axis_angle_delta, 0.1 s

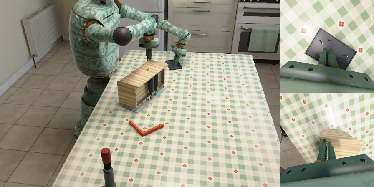R 410 -160 959, 0 0 -100, 100 -9 0, 6. L 546 137 778, -26 -22 -94, -63 78 0, 7. Base. Camera 699 -1741 1723, -18 82 -54, 98 19 -4

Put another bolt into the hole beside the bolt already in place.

right position: 0.0 0.0 0.0; rotation: -0.01 -1.00 -0.05 0.1; gripper: 0.3
left position: 0.0 0.1 -0.1; rotation: 0.00 0.07 -1.00 0.5; gripper: 0.0
